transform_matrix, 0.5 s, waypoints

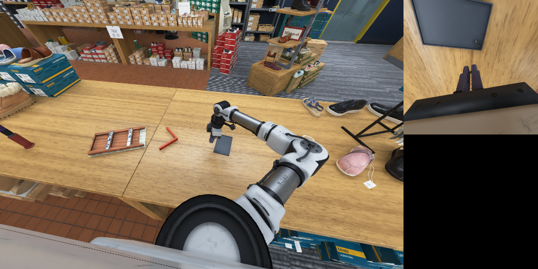R 730 31 70, -10 16 -98, -97 -23 6, 6. Base. Head 9 50. Camera 246 12 694, 64 10 -77, 16 -99 0
matrix: 0.217 -0.971 -0.097 0.730 -0.961 -0.230 0.156 0.031 -0.173 0.059 -0.983 0.070; gripper: 0.006
base: 0.000 0.000 0.000
head: 0.156 0.871

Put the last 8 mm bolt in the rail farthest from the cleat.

matrix: -0.367 -0.907 -0.205 0.715 -0.901 0.292 0.321 0.130 -0.232 0.303 -0.925 0.080; gripper: 0.000
